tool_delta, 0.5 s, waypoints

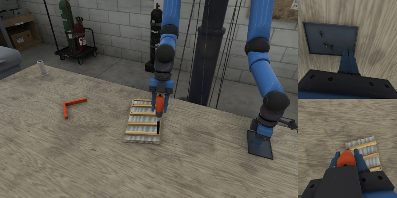R 45 492 626, -8 93 -35, -99 -3 15, 39. L 458 622 551, 1 100 0, -45 0 -89, 2. Base. Camera 665, 0 58 82, 100 -1 0

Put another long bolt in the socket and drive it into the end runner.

R498500506500500500463 L500501501500500500499 B500500500
